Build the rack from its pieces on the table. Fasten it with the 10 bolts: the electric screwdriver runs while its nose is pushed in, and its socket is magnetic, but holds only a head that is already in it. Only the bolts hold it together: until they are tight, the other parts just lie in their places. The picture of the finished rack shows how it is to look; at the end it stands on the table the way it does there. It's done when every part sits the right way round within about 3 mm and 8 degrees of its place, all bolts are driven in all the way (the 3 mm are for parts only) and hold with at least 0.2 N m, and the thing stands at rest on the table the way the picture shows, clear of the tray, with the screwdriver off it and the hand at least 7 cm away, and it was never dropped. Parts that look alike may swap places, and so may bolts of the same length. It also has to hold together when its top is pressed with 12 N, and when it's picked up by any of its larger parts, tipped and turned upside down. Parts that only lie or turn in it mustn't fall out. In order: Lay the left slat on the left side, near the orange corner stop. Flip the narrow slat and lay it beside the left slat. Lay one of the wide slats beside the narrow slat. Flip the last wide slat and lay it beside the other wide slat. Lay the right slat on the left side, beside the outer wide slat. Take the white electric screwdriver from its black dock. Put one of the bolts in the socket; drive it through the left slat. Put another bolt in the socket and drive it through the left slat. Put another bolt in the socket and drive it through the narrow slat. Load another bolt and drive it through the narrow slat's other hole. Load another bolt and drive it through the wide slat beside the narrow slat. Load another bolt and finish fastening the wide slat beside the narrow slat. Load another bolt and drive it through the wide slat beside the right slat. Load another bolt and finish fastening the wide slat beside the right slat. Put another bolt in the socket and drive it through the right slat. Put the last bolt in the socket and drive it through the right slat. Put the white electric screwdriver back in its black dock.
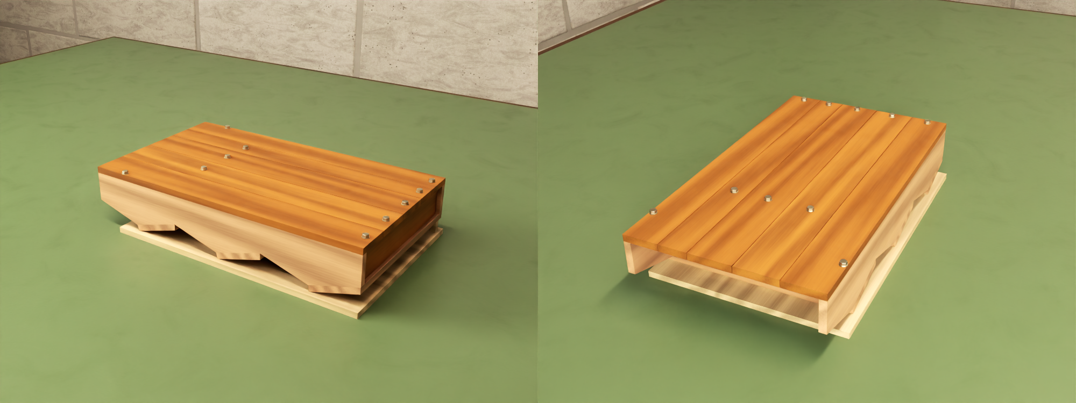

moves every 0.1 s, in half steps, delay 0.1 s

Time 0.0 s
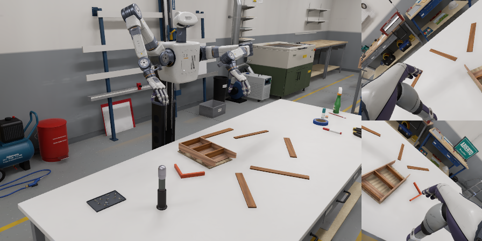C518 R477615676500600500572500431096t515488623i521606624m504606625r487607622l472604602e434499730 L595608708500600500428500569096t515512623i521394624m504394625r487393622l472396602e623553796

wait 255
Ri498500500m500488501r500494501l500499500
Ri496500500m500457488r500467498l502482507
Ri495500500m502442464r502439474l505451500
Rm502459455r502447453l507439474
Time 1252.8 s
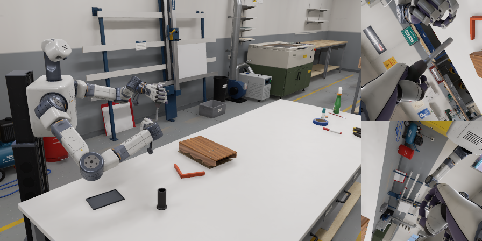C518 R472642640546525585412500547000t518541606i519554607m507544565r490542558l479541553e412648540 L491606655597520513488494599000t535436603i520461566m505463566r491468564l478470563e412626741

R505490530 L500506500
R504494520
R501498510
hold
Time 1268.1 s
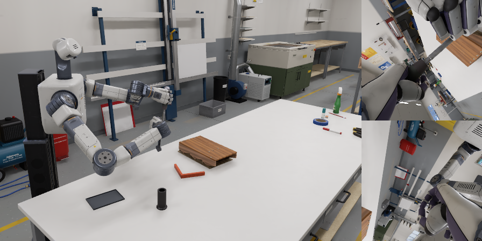C518 R483646655548525584413500550000t518541606i519553608m507543570r490541562l478540556e422650553 L492612672552526581420481558000t535436603i520461566m506463566r491468564l478470563e436623721

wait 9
Lr498490491
hold
R500504500 L500496500
R499506498 L500494500
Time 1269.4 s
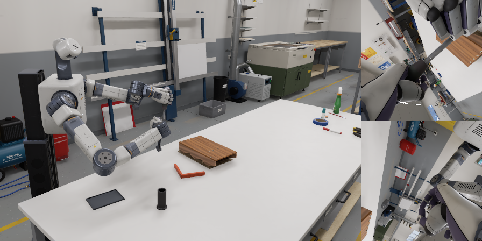C518 R483646655548525584413500550000t518541606i519553608m507543570r490541562l478540556e422650553 L493612672552526581420481558000t535436603i520461566m506463566r491469564l478470563e436623721

R499510490 L506490507
R498512480 L514492513500500500500
R497514468497506503500 L531498526502500499500
R497512461490514507500 L543508540502502499500
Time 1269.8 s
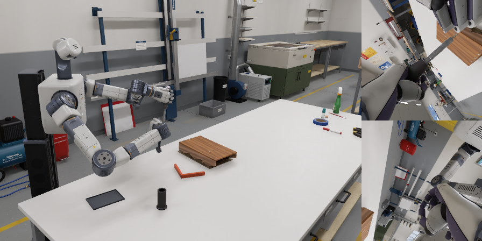C518 R483648653548525584413500550000t518541606i519553608m507543570r490541562l478540556e420651553 L494611673552526581420481558000t535436603i520461566m506463566r491469564l478470563e436622722

R499506454481526514500 L557520554503504497500
R502502449473536520500 L567528566503504497500
R508500448467548528500 L575534572505504496500r499490492
R512498449463558538500 L579536571505504496500
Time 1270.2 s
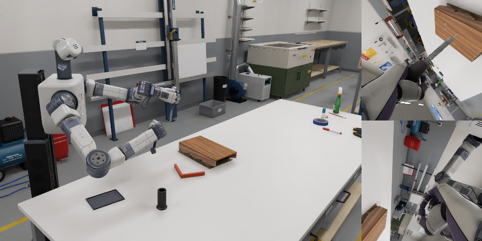C518 R483650644558538572422499563000t518541606i519553608m507543570r490541562l478540556e416647544 L504614683554523581421481558000t535436603i520461566m506463566r491469564l478470563e434624729

R515496450465562546500 L581536570505504496500
R515496450470564548500 L579536571503504497500
R516498447476564553500 L579534571503504497500e488500531
R518498447481564556500 L578534569505504496500
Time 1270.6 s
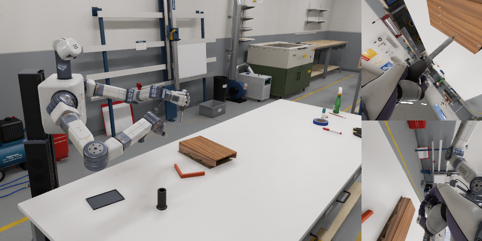C518 R486651633564568534453500588000t518541606i519553608m507543570r490541562l478540556e417633536 L520621697555519581421480558000t535436603i520461566m506463566r491468564l478470563e431626737

R521500444488564558500 L578532567505504496500
R521502444492564559500 L573536566505504496500
R523502441498564559500e518472505 L569536565503506497500
R521500444504562557500 L563538559503506497500
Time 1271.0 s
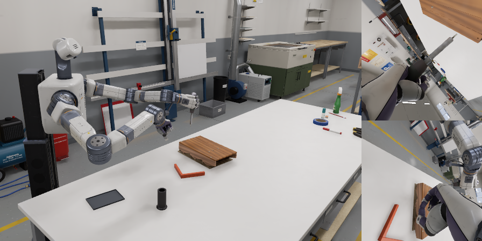C518 R489652620541591503495499600000t518541606i519553608m507543570r490541562l478540556e421627536 L535627711557514581422479559000t535436603i520461566m506463566r491468564l478470563e429626740

R518500449508556550500 L549542548503504497500
R514502456509546539500 L536548531
R511502468508532527500 L521550515
R506500479507520517500 L509550504500502500500
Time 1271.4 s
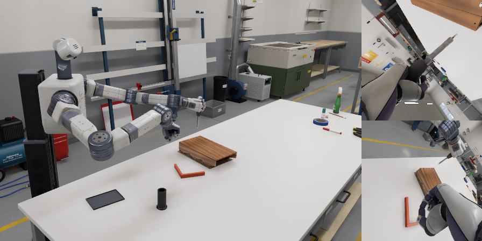C518 R492653610508600497532500595000t518541606i519553608m507543570r490541562l478540556e423623537 L546636721559511580422479560000t535436603i520461566m506463566r491468564l478470563e429628739

L502542499
R499500498 L499532498
L499522498
L499514498
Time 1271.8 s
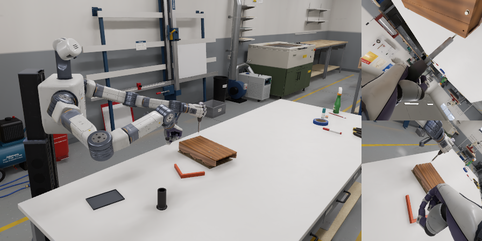C518 R493653608500600500541500591000t518541606i519553608m507543570r490541562l478540556e423623536 L547644721559510580423479560000t535436603i520461566m506463566r491468564l478470563e429631737

L499506498
L498504499
Lm499492495
R500498500500502500500
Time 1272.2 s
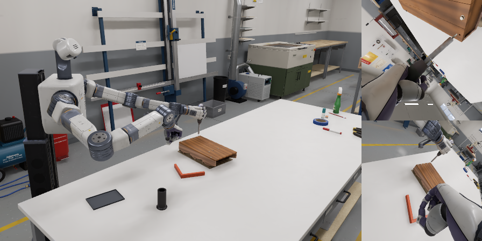C518 R493653608500600500541500591000t518541606i519553608m507543570r490541562l478540556e423623536 L547647721560510580423479560000t535436603i520461566m506463566r491468564l478470563e428632737

hold
hold
hold
hold
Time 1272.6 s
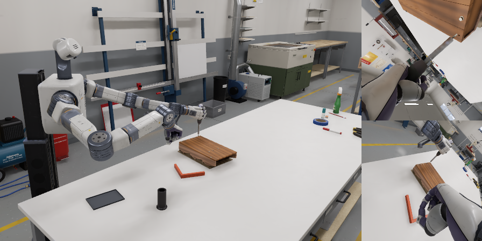C518 R493652608500600500541500591000t518541606i519553608m507543570r490541562l478540556e423623536 L547647721560510580423479560000t535436603i520461566m505462566r491468564l478470563e428632737

hold
hold
Ll500489485
Lm500492494
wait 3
Ll499489485
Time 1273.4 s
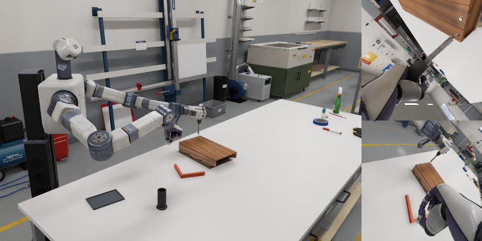C518 R493652608500600500541500591000t518541606i519553608m507543570r490541562l478540556e423623536 L547647721560510580423479560000t535436603i520461566m506462566r491468564l479470563e428632737

L500500500m499492494
L504502505
L507504510
L507504508
L504504505
hold
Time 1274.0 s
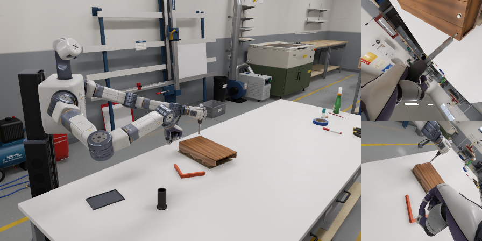C518 R493653608500600500541500591000t518541606i519553608m507543570r490541562l478540556e423623536 L548648723559510580423479560000t535436603i520461566m505463566r491468564l479470563e429632736

L500502500
hold
L498500501
hold
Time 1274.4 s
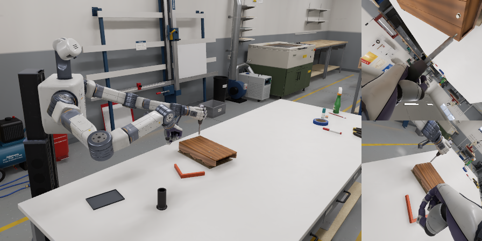C518 R493652608500600500541500591000t518541606i519553608m507543570r490541562l478540556e423623536 L548648723560510580423479560000t535436603i520461566m505463566r491468564l479470563e429632736

hold
L496498499m500492494
hold
L499500496
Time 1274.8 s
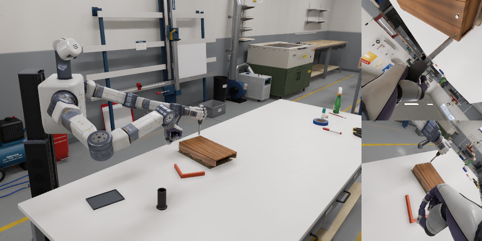C518 R493653608500600500541500591000t518541606i519553608m507543570r490541562l478540556e423623536 L548648723559511580423479560000t535436603i520461566m505463566r491468564l479470563e428633737

L503500497
L505500496
L504498499
L502498501
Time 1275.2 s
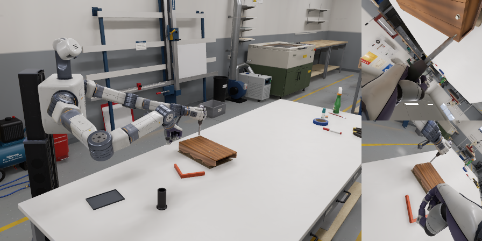C518 R493653608500600500541500591000t518541606i519553608m507543570r490541562l478540556e423623536 L548649722559510580423479560000t535436603i520461566m506463566r491468564l479470563e429633736

L501498504
L499498504
L497498503
L496500499
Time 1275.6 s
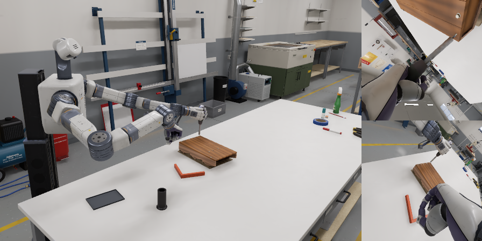C518 R493652608500600500541500591000t518541606i519553608m507543570r490541562l478540556e423623536 L549649723560511580423479560000t535436603i520461566m506463566r491468564l479470563e429632736

L498500499e501494502
hold
Lr498490491
hold
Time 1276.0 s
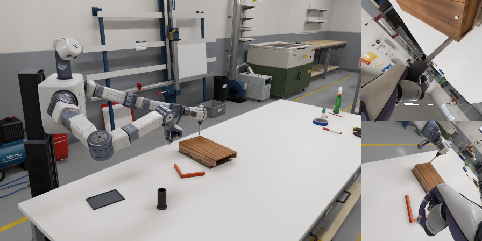C518 R493652608500600500541500591000t518541606i519553608m507543570r490541562l478540556e423623536 L548649723560510580423479560000t535436603i520461566m506463566r491468564l479470563e429632736

Ll499489485
Li500494493
hold
hold
hold
Lm499492495
hold
Lr499490492
hold
hold
hold
hold
Lm500492494
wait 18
Lm499492494
hold
hold
Li501494492
hold
hold
Li500494492
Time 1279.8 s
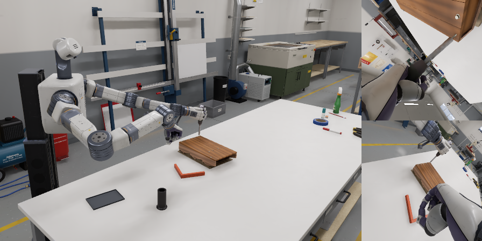C518 R493652608500600500541500591000t518541606i519553608m507543570r490541562l478540556e423623536 L548649723559511580423479560000t535436603i520461566m506462566r491468564l478470563e429632736

hold
Lm500492494
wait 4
Lr498490491
L500500500
L498502501
L498504501
L498506501
L500506500
L500504500
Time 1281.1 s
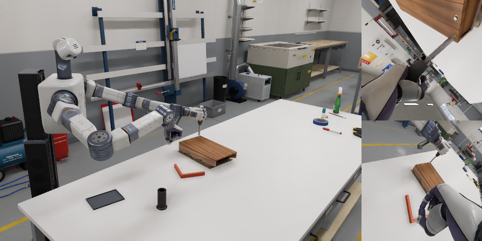C518 R493652608500600500541500591000t518541606i519553608m507543570r490541562l478540556e423623536 L548650723559511580423480560000t535436603i520461566m506463566r491469564l478470563e428632736

hold
L500500500
hold
hold
Lr499490492
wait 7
Li500494493
Lm499492495
hold
hold
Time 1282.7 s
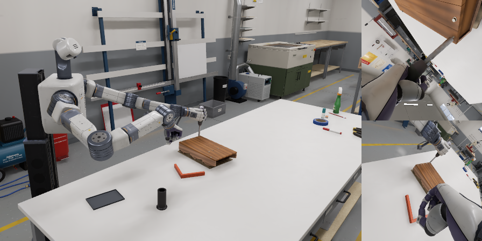C518 R493652608500600500541500591000t518541606i519553608m507543570r490541562l478540556e423623536 L548650723560511580423479560000t535436603i520461566m505462566r491468564l478470563e429633736

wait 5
Lm500492494
hold
hold
hold
L499500502
L497500503
L496500501
L497502497
L501502496
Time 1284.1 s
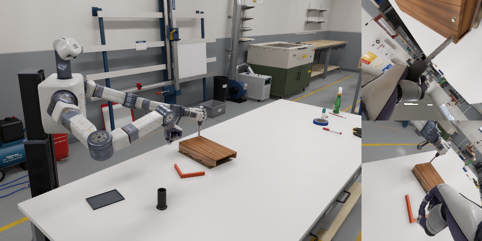C518 R493652608500600500541500591000t518541606i519553608m507543570r490541562l478540556e423623536 L548650723559511580423480560000t535436603i520460566m506462566r491468564l478470563e428633736

L503502497
L504502501
L503502503
L501502502i500494492
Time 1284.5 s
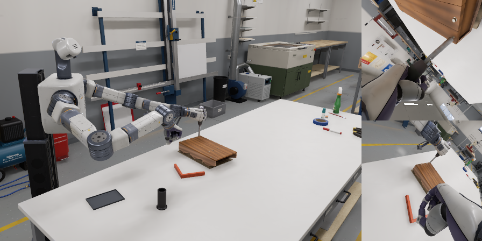C518 R493652608500600500541500591000t518541606i519553608m507543570r490541562l478540556e423623536 L548650723559511580423479560000t535436603i520461566m506462566r491468564l478470563e429633736

L498500501
R500500500
hold
hold
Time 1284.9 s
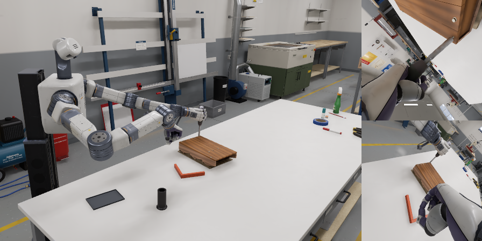C518 R493652608500600500541500591000t518541606i519553608m507543570r490541562l478540556e423623536 L548650723559511580423480560000t535436603i520461566m506462566r491468564l478470563e428633736

hold
Lm499492494
hold
hold
hold
hold
hold
hold
hold
Lm500492494
hold
hold
hold
hold
Lr498490491
hold
hold
hold
hold
hold
hold
Ll500489485
hold
Lr499490492
Li501494492
hold
Ll499489485
hold
hold
Li500494492
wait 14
Li500494492
hold
hold
hold
hold
hold
hold
hold
hold
Lm499492495
Ll499489485
hold
hold
hold
hold
hold
hold
Lm500492494
hold
hold
hold
hold
hold
hold
hold
hold
hold
Lr498490491
hold
hold
hold
hold
hold
Lr499490491
hold
hold
Lm499492494
hold
hold
Lr499490492
hold
hold
hold
Lm500492494
L499502498
L498506499
L498510499502500499500
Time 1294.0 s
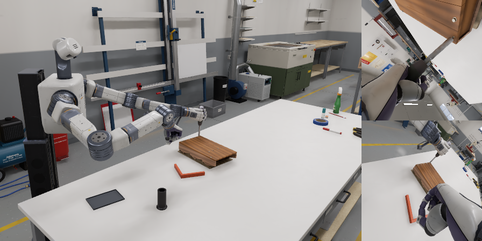C518 R493652608500600500541500591000t518541606i519553608m507543570r490541562l478540556e423623536 L548650723559511580423480560000t535436603i520461566m505462566r491468564l478470563e428633736

L498514501
L500516500502500499500
hold
hold
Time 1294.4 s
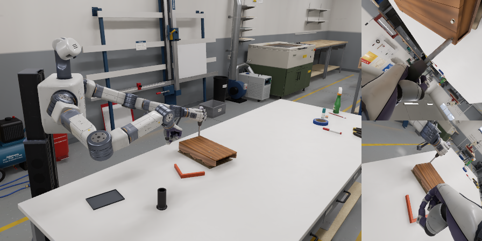C518 R492652608500600500541500591000t518541606i519553608m507543570r490541562l478540556e423623536 L548651723559510580423480560000t535436603i520461566m505462566r491468564l478470563e428633736

Lr498490492
hold
hold
L502510499
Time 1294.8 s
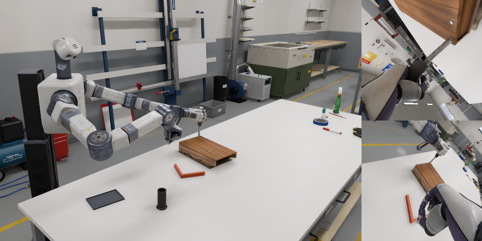C518 R492652608500600500541500591000t518541606i519553608m507543570r490541562l478540556e423623536 L548652723559511580423480560000t535436603i520461566m505462566r491468564l478470563e428633736

hold
hold
L502510499
hold
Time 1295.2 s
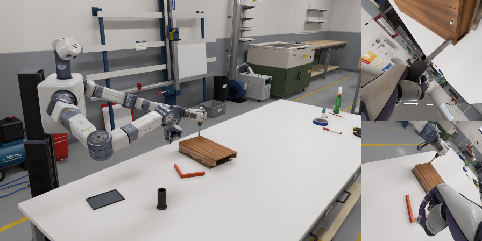C518 R492652608500600500541500591000t518541606i519553608m507543570r490541562l478540556e423623536 L548652723559511580423480560000t535436603i520461566m505462566r491468564l478470563e428633735

L500512500
hold
hold
hold
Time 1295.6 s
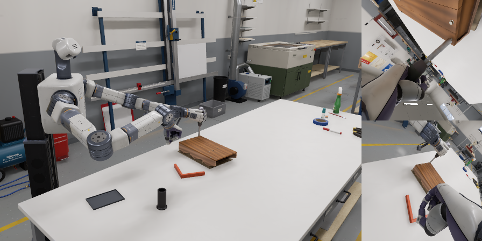C518 R492652608500600500541500591000t518541606i519553608m507543570r490541562l478540556e423623536 L548652723559511580423480560000t535436603i520461566m505462566r491468564l478470563e428634735

Lr499490491
L502510499
Li500494493
hold
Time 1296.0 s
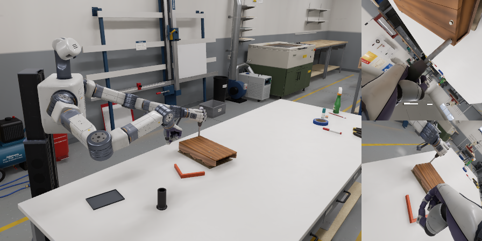C518 R492652608500600500541500591000t518541606i519553608m507543570r490541562l478540556e423623536 L548652723559511580423480560000t535436603i520461566m505462566r491469564l478470563e428634735

L502510499
hold
hold
L500510500
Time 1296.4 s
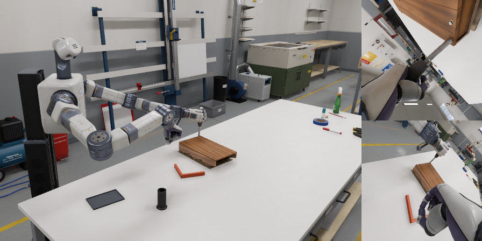C518 R492652608500600500541500591000t518541606i519553608m507543570r490541562l478540556e423623536 L548652723559511580423480560000t535436603i520461566m505462566r491469564l478470563e428634735

hold
hold
L502510499
Lr499490492
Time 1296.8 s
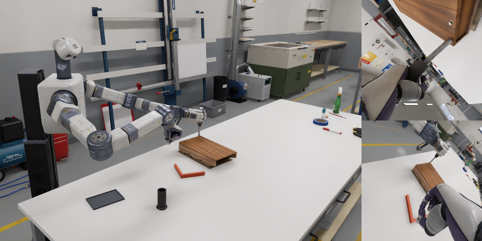C518 R492652608500600500541500591000t518541606i519553608m507543570r490541562l478540556e423623536 L548652723559511580423480560000t535436603i520461566m505462566r491469564l478470563e428634735

L502510499
hold
Lm499492495
hold
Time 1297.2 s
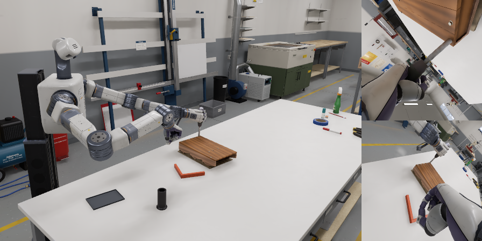C518 R492652608500600500541500591000t518541606i519553608m507543570r490541562l478540556e423623536 L548652723559511580423480560000t535436603i520461566m505462566r491468564l478470563e428634735

L500510500
hold
hold
L502510499m500492494
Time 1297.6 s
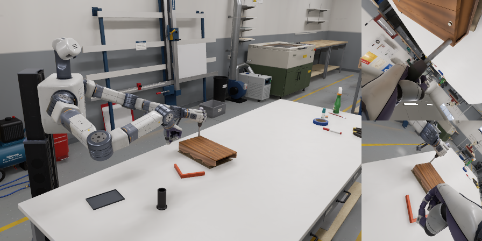C518 R492652608500600500541500591000t518541606i519553608m507543570r490541562l478540556e423623536 L548653723559511580423480560000t535436603i520461566m505462566r491468564l478470563e428634735

hold
L502510499
hold
hold
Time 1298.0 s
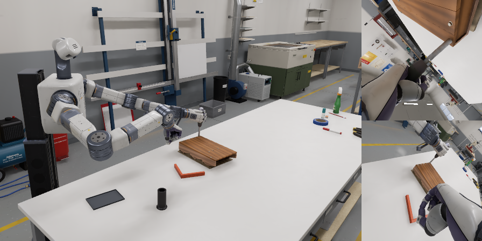C518 R492652608500600500541500591000t518541606i519553608m507543570r490541562l478540556e423623536 L548653723559511580423480560000t535436603i520461566m505462566r491468564l478470563e428634735

Li501494492
hold
Ll500489485
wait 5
L499506502502496499500
L497502503502490499500l499489485
L497496503502490499500
L498494501
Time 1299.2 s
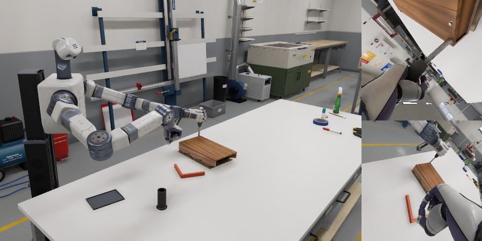C518 R492652608500600500541500591000t518541606i519553608m507543570r490541562l478540556e423623536 L547652723557511581421480558000t535436603i521461566m505462566r491468564l479470563e429634735

L498492501i500494492
L498492501
L499490502500500500500
L501490502
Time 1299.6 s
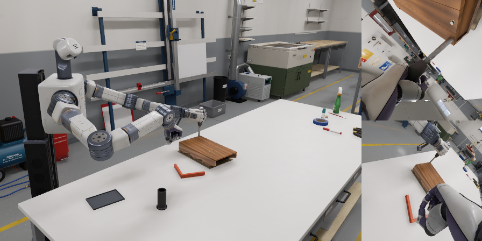C518 R493653608500600500541500591000t518541606i519553608m507543570r490541562l478540556e423623536 L547652723555511583420480556000t535436603i520461566m505462566r491468564l479470563e429634734

hold
hold
Lr498490491
L499498498
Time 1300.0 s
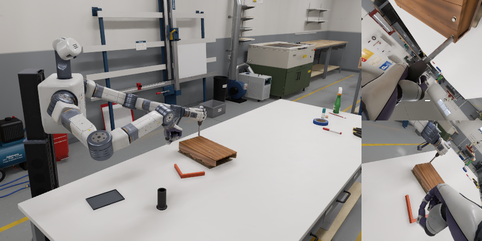C518 R493652608500600500541500591000t518541606i519553608m507543570r490541562l478540556e423623536 L547650724555510583420480556000t535436603i520461566m505462566r491468564l479470563e429633734

hold
hold
hold
hold
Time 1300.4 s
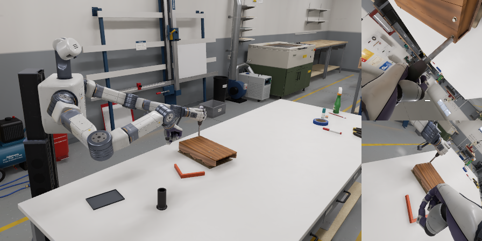C518 R493652608500600500541500591000t518541606i519553608m507543570r490541562l478540556e423623536 L547650723555510583420479556000t535436603i520461566m505462566r491468564l479470563e429633734

hold
hold
hold
hold
hold
hold
hold
hold
hold
hold
hold
Li500494492
Lr499490492
hold
hold
hold
hold
hold
hold
hold
hold
hold
hold
hold
hold
Ll499489486
hold
hold
Lr498490491
Ll499489485
hold
Lr499490491
hold
hold
Lm500492493
hold
hold
hold
hold
hold
Lm499492494
hold
hold
hold
hold
hold
hold
Ll499489484
hold
hold
hold
hold
Lm500492494
hold
hold
hold
hold
hold
hold
hold
hold
hold
hold
hold
hold
hold
Ll500489485
hold
hold
hold
hold
hold
hold
hold
Ll499489485
hold
Lm499492494
hold
hold
hold
hold
hold
hold
hold
hold
Lm500492494
Lr498490491
hold
hold
hold
hold
hold
hold
hold
hold
Lr499490491
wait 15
Lr499490492
hold
Ll498489485
Lm499492494
